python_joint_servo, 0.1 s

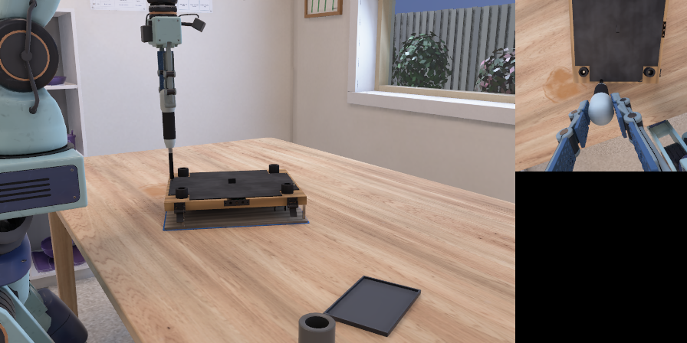R joints -12 19 33 106 -12 58 57, 375 285 266, 0 0 -100, -13 -99 0, 35. Torso joints 354. Base. Camera -43 -867 375, 48 84 -24, 87 -50 -1
arm.servo_j([-0.202, 0.327, 0.581, 1.857, -0.207, 1.017, 1.000])
arm.gripper.move(0.035)
torso.move(0.354)
base.move(0.000, 0.000, 0.000)

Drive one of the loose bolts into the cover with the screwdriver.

arm.servo_j([-0.197, 0.323, 0.581, 1.862, -0.205, 1.014, 0.994])
arm.gripper.move(0.025)
